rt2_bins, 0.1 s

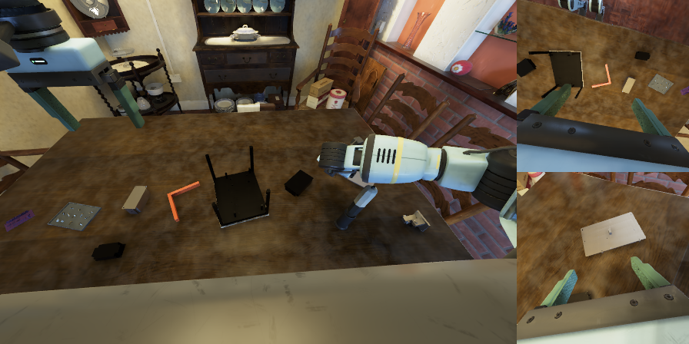R 567 -339 130, 44 -50 -75, -75 -66 0, 98. L 446 261 439, 0 0 -100, 0 100 0, 110. Base. Camera 149 -8 623, 64 -4 -77, -6 -100 0

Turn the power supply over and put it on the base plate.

0 128 128 128 128 128 128 28 128 128 128 128 128 128 0 128 136 128
